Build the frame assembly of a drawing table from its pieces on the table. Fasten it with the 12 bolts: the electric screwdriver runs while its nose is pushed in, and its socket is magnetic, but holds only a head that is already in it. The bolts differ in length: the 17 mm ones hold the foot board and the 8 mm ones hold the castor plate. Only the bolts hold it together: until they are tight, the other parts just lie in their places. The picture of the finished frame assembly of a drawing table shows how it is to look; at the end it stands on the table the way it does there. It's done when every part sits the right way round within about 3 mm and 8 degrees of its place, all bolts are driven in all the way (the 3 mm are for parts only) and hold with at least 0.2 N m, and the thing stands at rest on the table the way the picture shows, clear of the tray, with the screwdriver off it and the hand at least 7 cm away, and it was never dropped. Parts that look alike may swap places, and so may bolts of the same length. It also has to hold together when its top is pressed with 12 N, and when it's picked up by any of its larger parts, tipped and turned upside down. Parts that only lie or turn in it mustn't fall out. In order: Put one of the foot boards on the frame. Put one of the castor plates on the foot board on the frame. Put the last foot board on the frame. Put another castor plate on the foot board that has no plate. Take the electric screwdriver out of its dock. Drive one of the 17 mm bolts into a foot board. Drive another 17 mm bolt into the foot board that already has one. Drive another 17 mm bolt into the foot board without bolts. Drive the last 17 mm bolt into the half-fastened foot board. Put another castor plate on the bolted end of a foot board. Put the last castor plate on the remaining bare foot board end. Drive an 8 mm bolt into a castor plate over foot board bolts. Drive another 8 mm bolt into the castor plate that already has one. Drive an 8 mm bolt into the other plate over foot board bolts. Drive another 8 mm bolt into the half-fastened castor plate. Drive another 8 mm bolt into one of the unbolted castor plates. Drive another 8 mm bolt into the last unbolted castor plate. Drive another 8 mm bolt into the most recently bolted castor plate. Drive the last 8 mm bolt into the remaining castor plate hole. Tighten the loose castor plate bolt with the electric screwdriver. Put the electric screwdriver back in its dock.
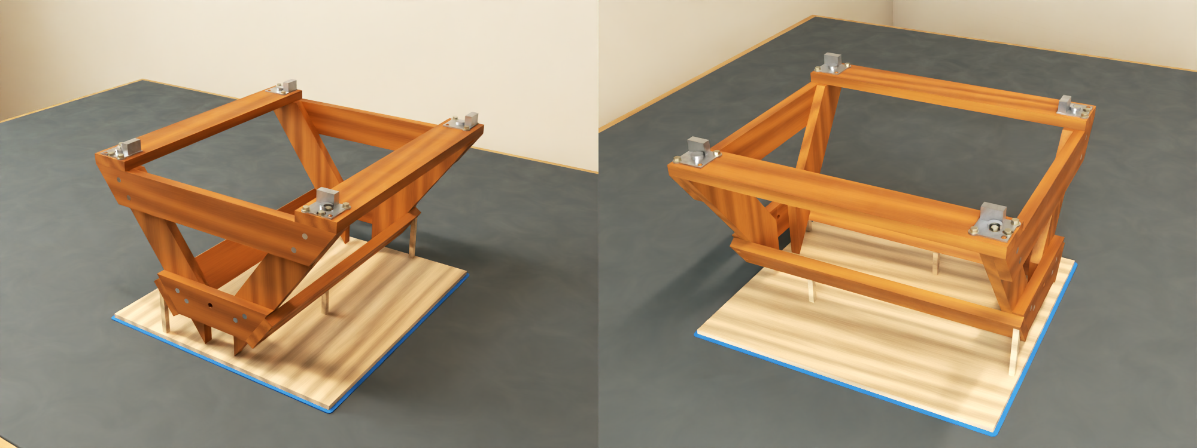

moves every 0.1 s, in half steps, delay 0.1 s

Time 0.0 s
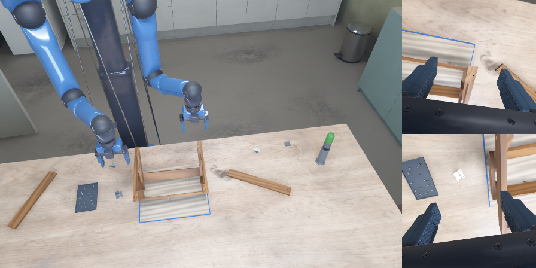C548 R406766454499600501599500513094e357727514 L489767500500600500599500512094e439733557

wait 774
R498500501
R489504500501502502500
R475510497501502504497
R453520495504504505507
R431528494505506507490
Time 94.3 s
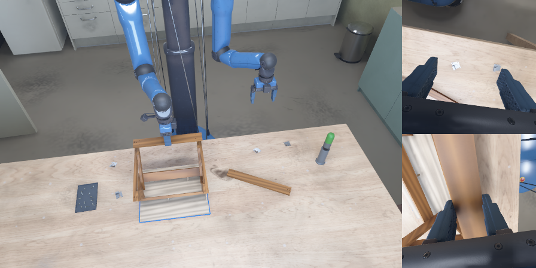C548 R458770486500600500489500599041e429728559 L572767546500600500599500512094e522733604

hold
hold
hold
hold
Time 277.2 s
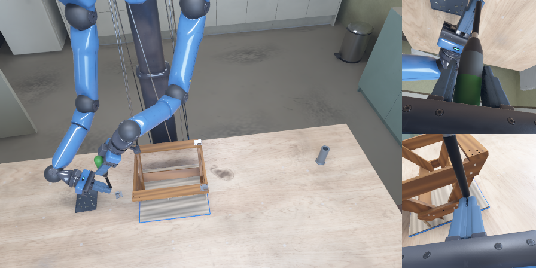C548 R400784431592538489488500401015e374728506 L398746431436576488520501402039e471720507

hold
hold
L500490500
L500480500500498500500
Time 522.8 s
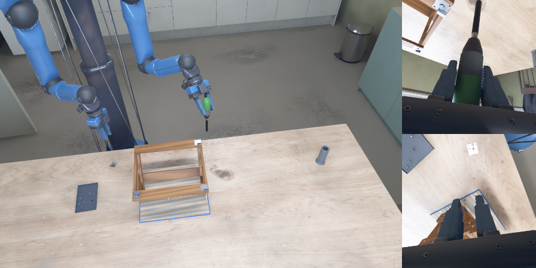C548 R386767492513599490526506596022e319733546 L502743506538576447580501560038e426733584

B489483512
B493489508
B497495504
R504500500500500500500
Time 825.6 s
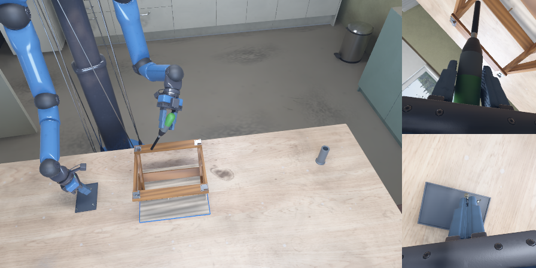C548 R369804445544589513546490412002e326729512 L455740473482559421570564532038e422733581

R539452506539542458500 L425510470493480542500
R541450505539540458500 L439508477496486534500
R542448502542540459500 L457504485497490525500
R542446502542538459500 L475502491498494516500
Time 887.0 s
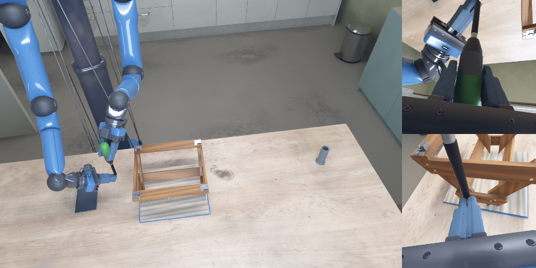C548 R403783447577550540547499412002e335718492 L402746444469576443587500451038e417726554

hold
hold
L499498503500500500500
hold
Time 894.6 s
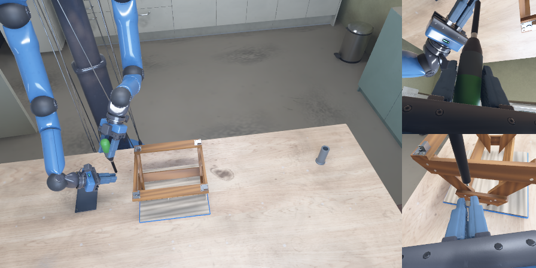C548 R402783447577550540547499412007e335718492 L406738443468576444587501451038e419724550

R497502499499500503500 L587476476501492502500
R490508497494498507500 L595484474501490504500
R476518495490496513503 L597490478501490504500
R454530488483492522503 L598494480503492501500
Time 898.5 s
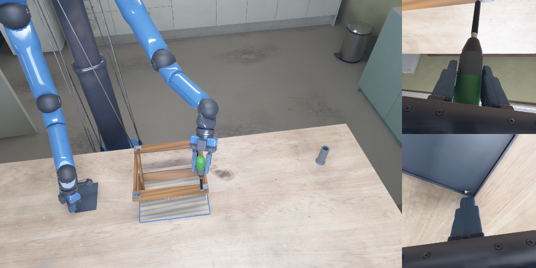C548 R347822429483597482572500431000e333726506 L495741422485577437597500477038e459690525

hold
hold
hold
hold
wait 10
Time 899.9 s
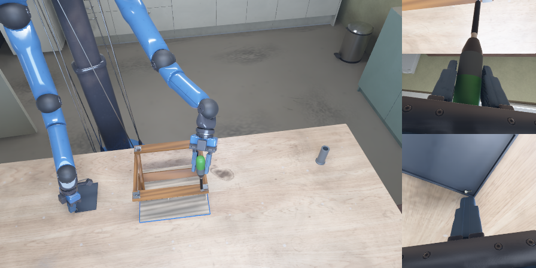C548 R347822429483597482572500431000e333726506 L495741422485577437597500477038e459690525

hold
hold
hold
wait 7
R498502501498500501500 L500498500
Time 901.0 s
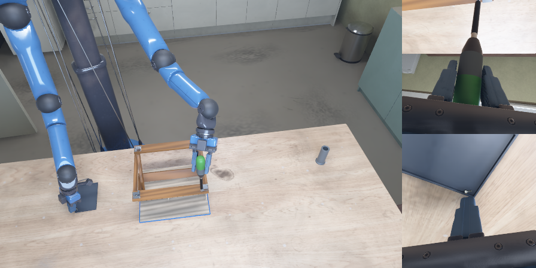C548 R347822429483597482572500431000e333726506 L495741422485577437597500477038e459690525

R498504501 L500502500
R499504503 L500502500
R500504500 L500502500
R503502503
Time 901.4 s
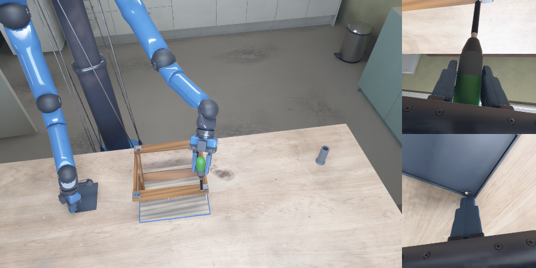C548 R347823430482597481573500431000e333726505 L495742422485577437597501477038e459690525

R507500508 L501500502
R509500511 L501500502
R510500513 L499500503
R510498513 L498500501
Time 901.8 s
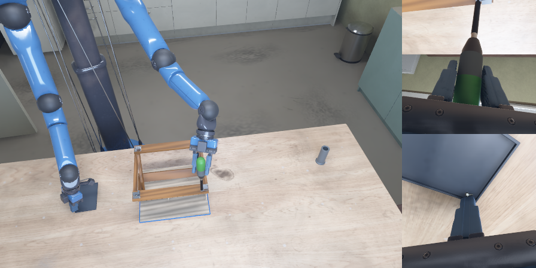C548 R350824432482597481572500431000e333726507 L495743422485576437597501477038e459690525

R511498511 L498502501
R511500511
R510500513 L501500502
R510498513
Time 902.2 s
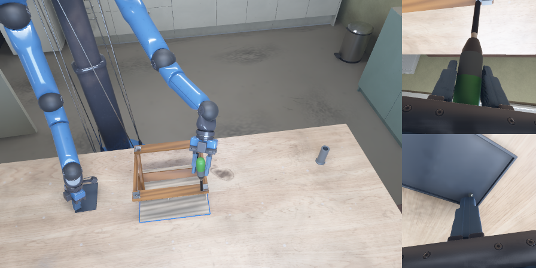C548 R352824434482597481572500431000e334727509 L495743422485576437597501477038e459689525

R509500511 L499500503
R507500506
R503500503500502500500
R500498500
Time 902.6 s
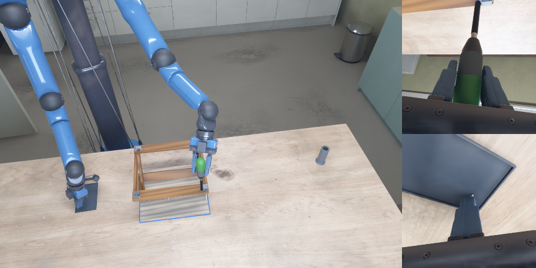C548 R353824436482596481572500431000e334727510 L495744422485576437597500477038e459690525

R497496497500500500514
R494492496500500500508 L500500500
R493490494
R496490495
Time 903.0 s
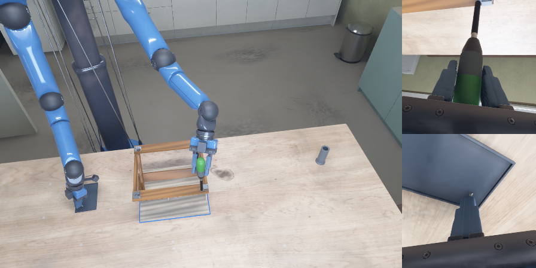C548 R352822435482597481572500430006e334728510 L495744422485576437597500477038e460689525

R497492497
hold
hold
hold
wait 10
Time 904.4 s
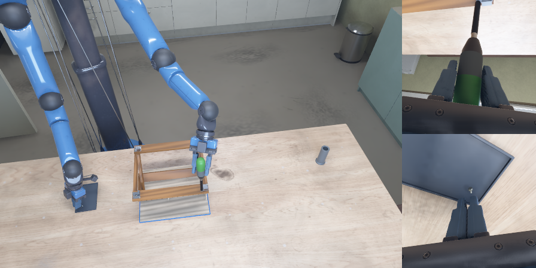C548 R352821434482596481572500430006e333728511 L495744422485576437597500477038e460689525

hold
hold
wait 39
L500502500
L500508500
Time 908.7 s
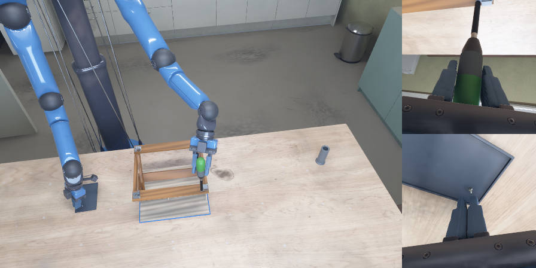C548 R352821434482596481572500430006e333728511 L495744422485576437597501477038e460689525

L500514500
hold
hold
hold
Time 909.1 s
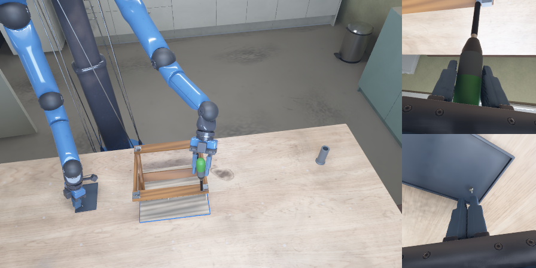C548 R352821435482596481572500430006e333728511 L495744422485576437597500477038e460689524

hold
R502500499
hold
R503502497500502500500
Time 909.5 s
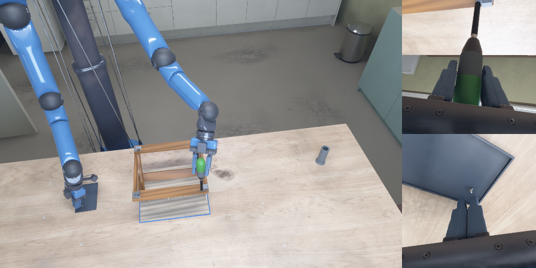C548 R352821434482596481572500431006e333728511 L495744422485576437597501477038e460689524

R505506496500506500500
R505506496500506500500 L499510498
R504504494502506499500
L498508501
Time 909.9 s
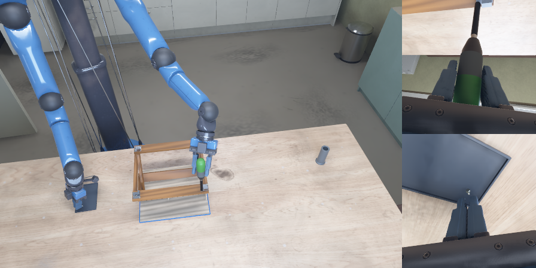C548 R353822433481597482569500427006e335726508 L495744422485577437597501477038e460688524

hold
hold
L500508500
hold
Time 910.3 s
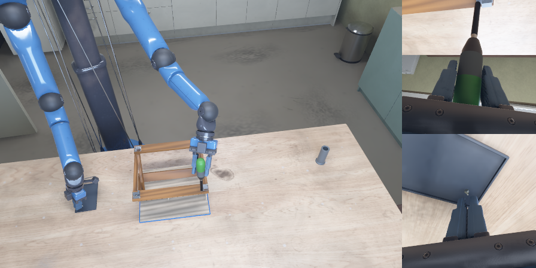C548 R353822433481597482568500427006e335726507 L495745422485576437597500477038e460689524

R500502500
hold
hold
hold
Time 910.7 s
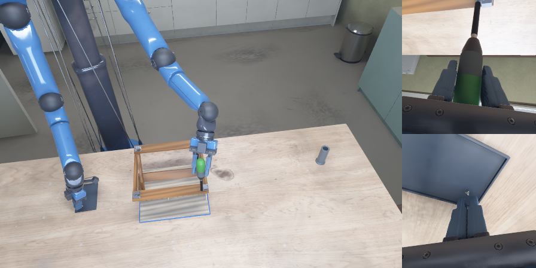C548 R352822434481597482569500427006e335726507 L495745422485576437597500477038e460689524

hold
hold
hold
hold
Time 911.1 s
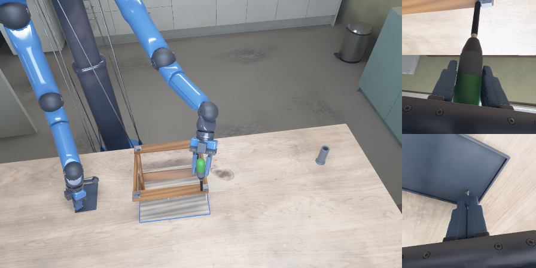C548 R352822434481597482569500427006e335726507 L495745422485576437597500477038e460689524

hold
L498508501
hold
hold
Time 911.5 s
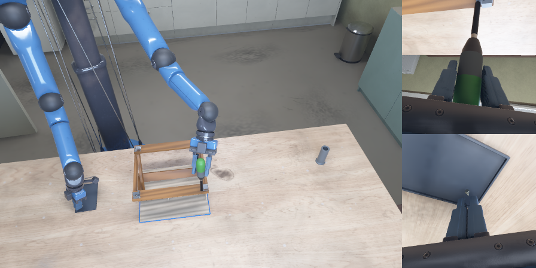C548 R352822434481597482569500427006e335726507 L495745422485576437597500477038e460689525

L499508498
hold
hold
hold
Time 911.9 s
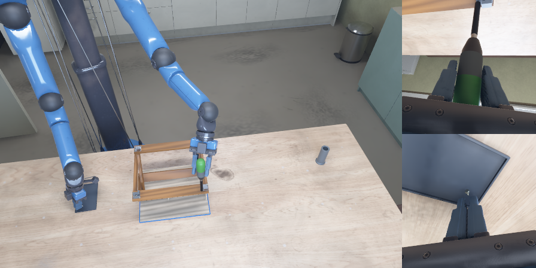C548 R352822434481597482569500427006e335726507 L495745422485576437598501478038e460688524

L498508501
R502500499
hold
hold
hold
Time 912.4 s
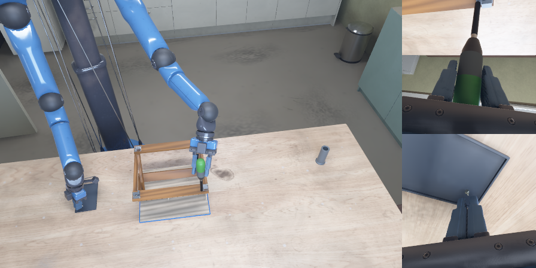C548 R353822434481597482569500427006e335726507 L495745422485576437597500477038e460689524

hold
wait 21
L500500500
L500490500
L500482500
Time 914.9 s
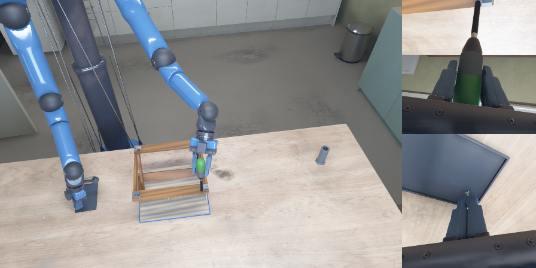C548 R353823433481597483568500427006e335726507 L495744422485577437597500477038e459690525

L500468500
L500460500
L497468503
L499480503
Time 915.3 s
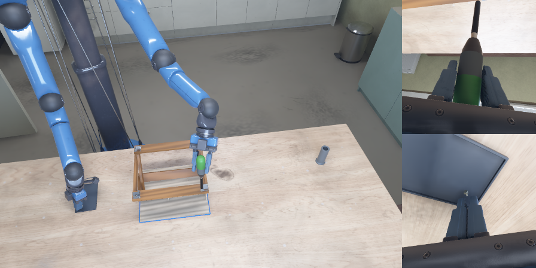C548 R353822433481597482569500427006e335726507 L495738422485577437597500477038e459690525

hold
hold
L500498500
hold
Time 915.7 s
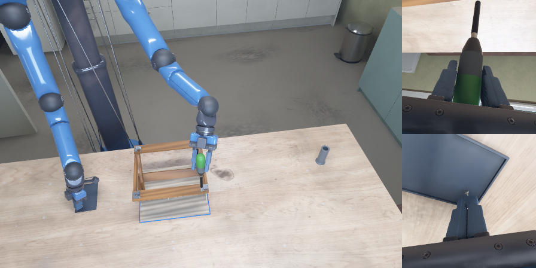C548 R353823433481597483569500427006e335726507 L495738422485577437597501477038e459690525

hold
hold
hold
hold
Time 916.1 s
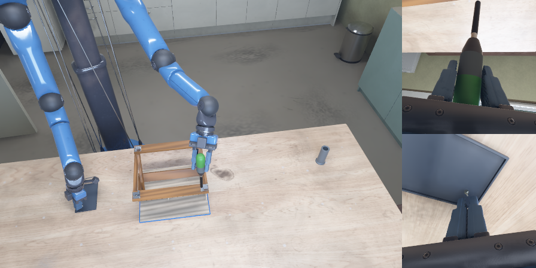C548 R353823433481597482569500427006e335726507 L495738422485576437597500477038e459690525

hold
hold
hold
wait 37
R500504500498498501500
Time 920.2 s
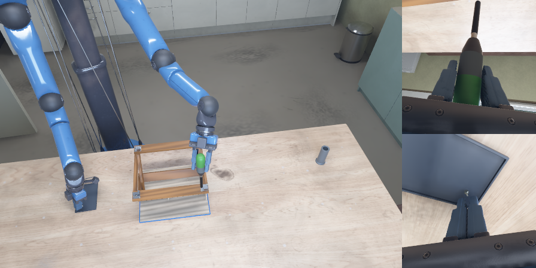C548 R353823433481597483569500427006e335726507 L495738422485577437597500477038e459690525

R500508500498496501500
R500508500
R500506500
R498506501
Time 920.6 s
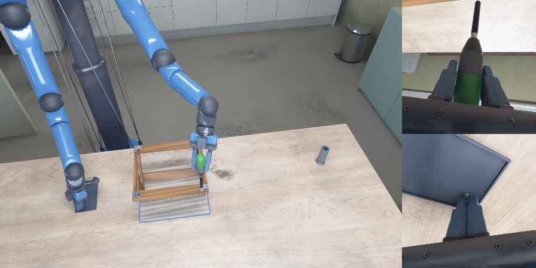C548 R353824433481596481570500428006e335726506 L495738422485577437597500477038e459690525

R498504501
hold
hold
R498502501500500500494
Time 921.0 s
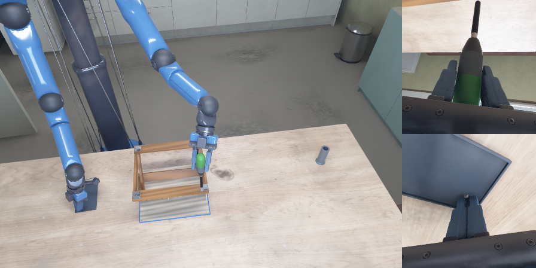C548 R353825433481596481570500428006e335726506 L495738422485576437597500477038e459690525

hold
hold
hold
hold
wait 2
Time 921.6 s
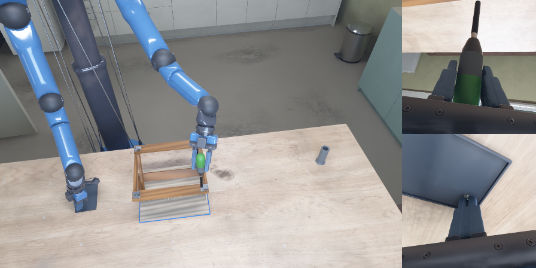C548 R353825433481596481570500428002e335726506 L495738422485576437597500477038e459690525

hold
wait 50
R498494501 L490496502500502500500
R501482502 L477494503501504502500
R513468506506504493500 L453492506502506506500
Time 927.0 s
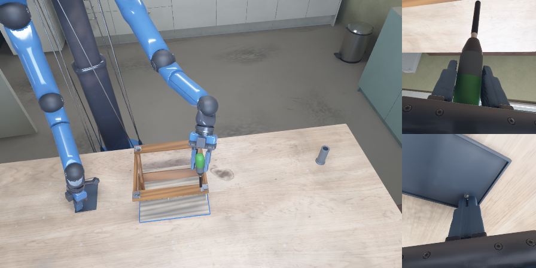C548 R353822433482597482570500428002e335726508 L492737422483577438597502475038e458692526

R528458510515506483500 L427488510503508507500
R548454517524510469500 L407488516506510509500
R569454522534512456500 L399490522507510508500
R583450523540512449500 L394494526509510505500
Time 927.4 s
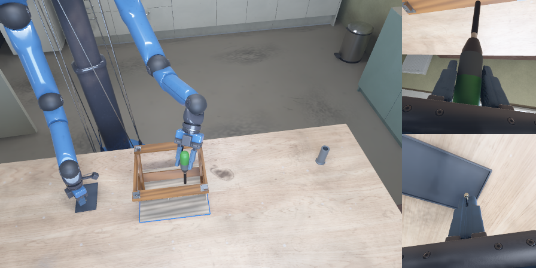C548 R363814437502600499564498423002e334726507 L474735425476578442595508470038e450701528

R587444523541512447500 L394500526508508503500
R587438523541510447500 L395502527507506501500
R587432523538510446500 L395502529506504498500
R586428526538510446500 L397502529505500496500
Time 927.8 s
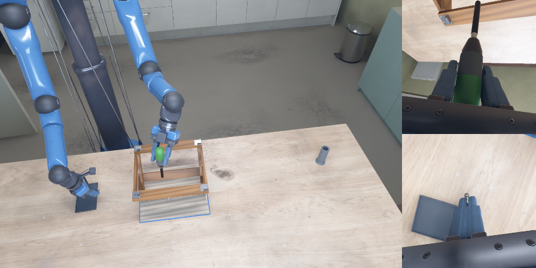C548 R385799442546584528556497417002e334722498 L449736432474581448594509467038e438711534

R584428526538510446500 L398504526503498497500
R574434522533510452500 L398502524500498496500
R561446516525510462500 L399502523498496494500
R541462511519508473500 L399498523495494493500
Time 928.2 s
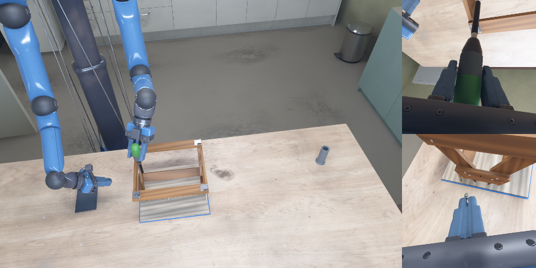C548 R400786446572557539549499413002e335719493 L426737438479582447595505470038e426719541

R525476507512506482500 L400496525491494495500
R512486504 L403494526488494496500
R503494503501502497500 L406496525487496499500
L430510520489498500500
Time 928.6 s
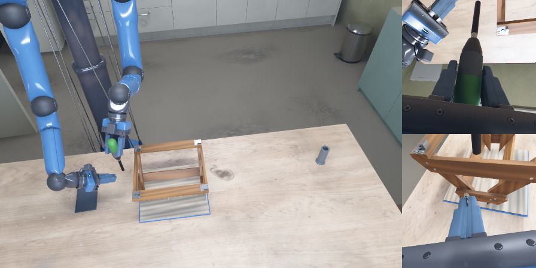C548 R402783447576551540547499412002e335719492 L406737443483578439596500473038e416725550

L460528514494498500500
L485534506
L498530501498500501500
L501516502
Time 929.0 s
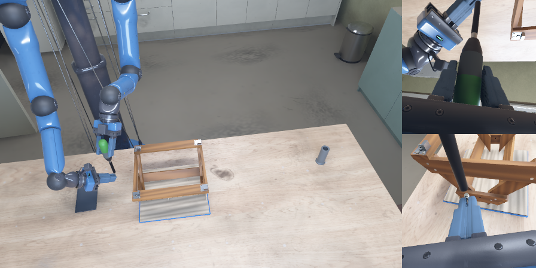C548 R402783447576551540547499412002e335719493 L402743444483576437597500474038e415727556

R500498500 L501504502
hold
hold
hold
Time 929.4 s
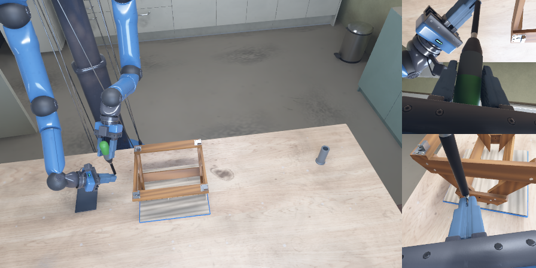C548 R402783447576551540547499412002e335719492 L402744444483576437597500474038e415727556

hold
hold
hold
hold
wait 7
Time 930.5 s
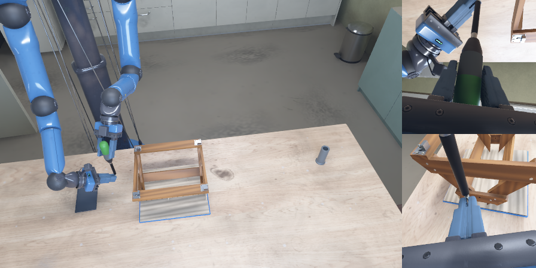C548 R402783447576551540547499412002e335719492 L402744444483576437597500474038e415727556

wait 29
L501500502
L500502500
L498502501
L498500501
L501502502
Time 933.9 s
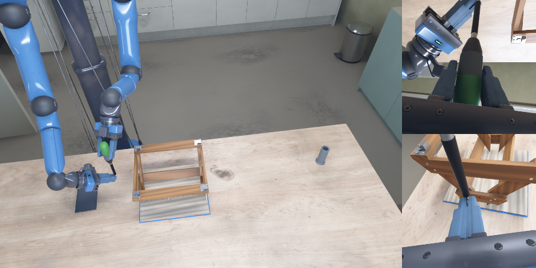C548 R402783447576551540547499412002e335719492 L402745444483576437597500474038e415727556

hold
L501500502
L499500503
hold
L499500503
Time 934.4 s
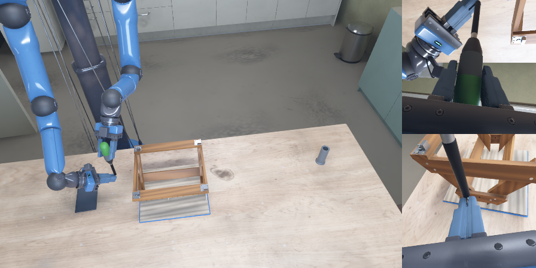C548 R402783447576552540547499412002e335719492 L402745444484576437597499474038e415727557

L499500503500506500500
L499500503500512500500
L498500501500512500500
L498498501502512499500
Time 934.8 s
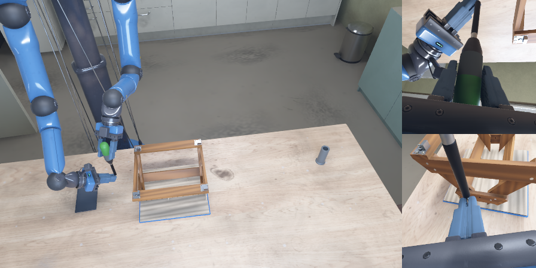C548 R402783447576551540547499412001e335719492 L402746444480576438595499469038e415727556

L499498503500514500500
L499498503500514500500
hold
hold
